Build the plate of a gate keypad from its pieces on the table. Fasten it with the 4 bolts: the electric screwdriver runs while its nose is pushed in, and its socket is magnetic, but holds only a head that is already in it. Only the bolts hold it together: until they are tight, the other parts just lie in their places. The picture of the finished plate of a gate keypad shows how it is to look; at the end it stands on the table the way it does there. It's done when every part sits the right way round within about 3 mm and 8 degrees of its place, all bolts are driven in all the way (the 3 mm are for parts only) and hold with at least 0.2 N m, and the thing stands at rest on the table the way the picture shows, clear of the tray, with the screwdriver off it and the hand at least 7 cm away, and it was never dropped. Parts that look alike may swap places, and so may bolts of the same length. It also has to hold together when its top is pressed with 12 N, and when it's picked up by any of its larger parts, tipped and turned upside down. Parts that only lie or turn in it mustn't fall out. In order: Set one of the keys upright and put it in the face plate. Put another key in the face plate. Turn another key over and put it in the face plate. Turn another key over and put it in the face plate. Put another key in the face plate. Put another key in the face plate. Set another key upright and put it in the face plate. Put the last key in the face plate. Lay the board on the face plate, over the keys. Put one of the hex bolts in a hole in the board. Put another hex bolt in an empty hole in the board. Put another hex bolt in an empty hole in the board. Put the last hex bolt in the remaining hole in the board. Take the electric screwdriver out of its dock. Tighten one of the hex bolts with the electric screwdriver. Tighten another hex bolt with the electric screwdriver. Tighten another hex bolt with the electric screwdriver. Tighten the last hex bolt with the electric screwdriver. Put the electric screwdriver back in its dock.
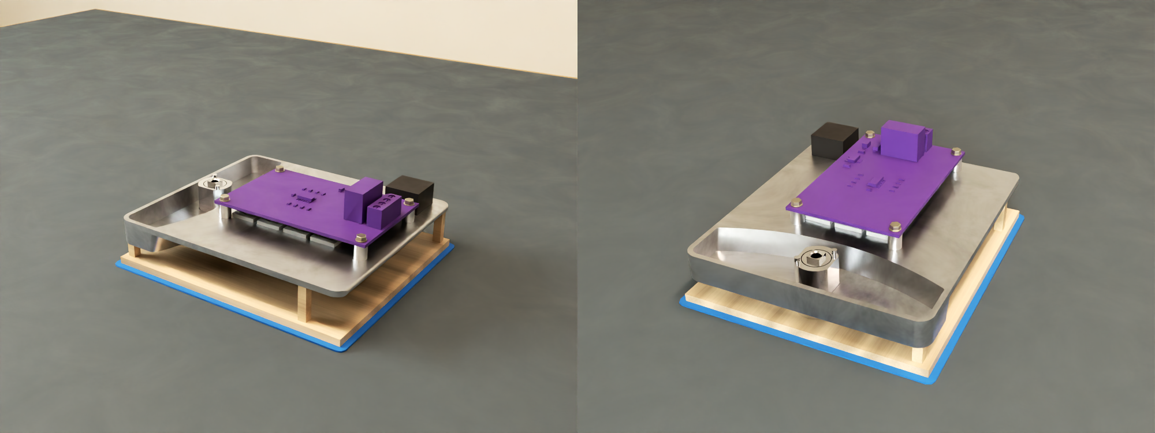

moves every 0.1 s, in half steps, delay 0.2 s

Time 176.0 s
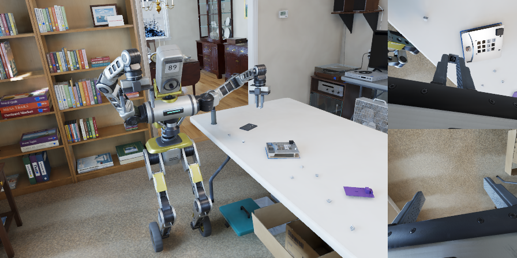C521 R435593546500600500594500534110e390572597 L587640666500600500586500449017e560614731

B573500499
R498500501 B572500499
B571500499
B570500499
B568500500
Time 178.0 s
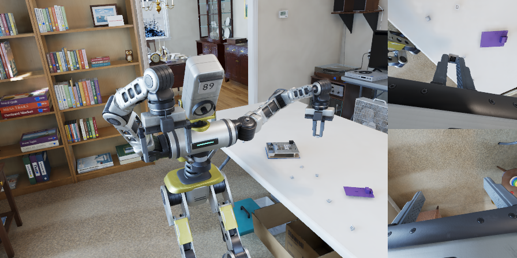C521 R474594435500600500594500533110e431572483 L626641554500600500585500448017e601614616

R503500501 L500500504 B500500506
R511500499500498500500 L498500514500498500500 B499500515
R524498499500494500500 L500500527500494500500 B500500525
R532500497500492500500 L501500533500492500500 B500500533
R535500498500492500500 L498500537500492500500 B500500542
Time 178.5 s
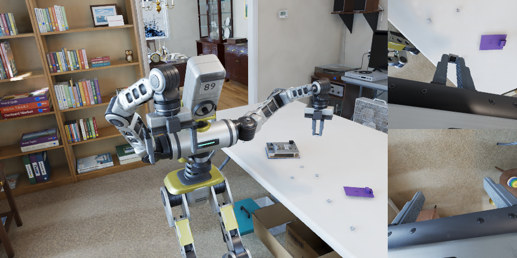C521 R479593433500600500593500537110e434572480 L626640559500600500588499452017e599614618

R534500501500492500500 L496500536500492500500 B501500550
R532500502500492500500 L495500534500492500500 B501500557
R530500501500494500500 L495500530500494500500 B500500563
R526500503500494500500 L492500529500494500500e481508512 B500500568
R523500506500494500500e522496509 L491500527500494500500 B500500572
